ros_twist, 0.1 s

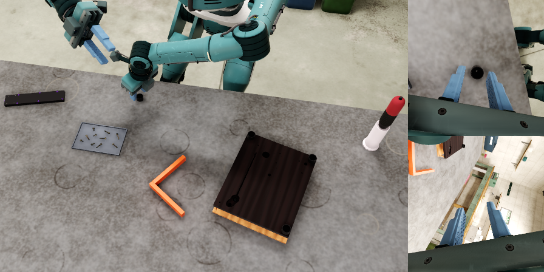R 542 -44 1090, 41 87 -26, -35 41 84, 35. L 428 -60 800, -7 -24 -97, -96 26 0, 35. Base. Camera 1097 464 1830, -49 -22 -84, -41 91 0

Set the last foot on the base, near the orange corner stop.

right_twist: {linear: {x: 0.000, y: 0.000, z: 0.000}, angular: {x: 0.00, y: 0.00, z: 0.00}}
right_gripper: {position: 0.035}
left_twist: {linear: {x: -0.001, y: 0.003, z: -0.065}, angular: {x: -0.05, y: 0.02, z: 0.05}}
left_gripper: {position: 0.035}
cmd_vel: {linear: {x: 0.000, y: 0.000}, angular: {z: 0.00}}
